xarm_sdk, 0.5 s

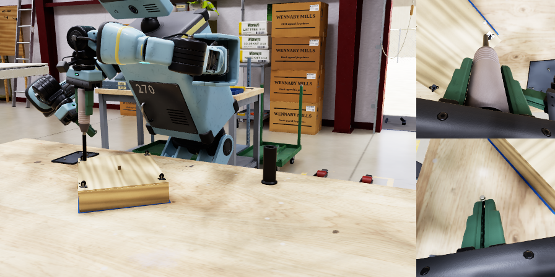R 407 -11 876, -35 61 -72, 87 50 0, 2. L 507 99 976, 1 -8 -100, -1 -100 8, 34. Base. Camera 1254 1145 1168, -77 -60 -22, -61 79 -1
right.set_servo_cartesian([406.9, -10.9, 875.7, 179.9, -44.3, 120.2])
right.set_gripper_position(12)
left.set_servo_cartesian([507.5, 99.0, 976.2, 175.2, -0.7, -0.8])
left.set_gripper_position(259)
base.move(0.0, 0.0, 0.0)

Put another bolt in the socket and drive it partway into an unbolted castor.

right.set_servo_cartesian([407.2, -11.0, 875.6, 179.9, -44.3, 120.1])
right.set_gripper_position(0)
left.set_servo_cartesian([512.2, 97.0, 979.1, 175.9, 1.2, -0.7])
left.set_gripper_position(5)
